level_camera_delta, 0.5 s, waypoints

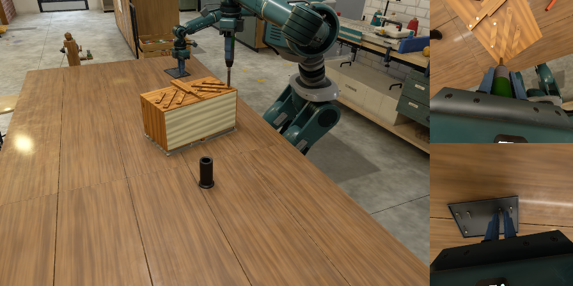R -182 588 1691, 0 100 0, 63 0 -78, 11. L 50 315 1078, 0 100 0, 24 0 97, 31. Base. Camera 1373, 0 53 85, 100 0 0

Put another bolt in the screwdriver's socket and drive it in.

R500500500 L500508500500500500470
